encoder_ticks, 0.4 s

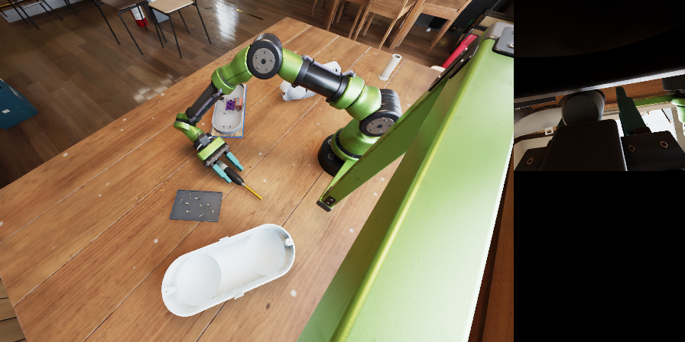R joints -25 66 16 69 -22 121 -10, 249 299 20, -88 0 -47, 0 -100 0, 48. Camera 21 451 527, 30 -36 -88, -77 -64 0
1762,2804,2227,2837,1797,3423,1938,48

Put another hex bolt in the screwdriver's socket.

1771,2815,2234,2776,1742,3497,1904,48
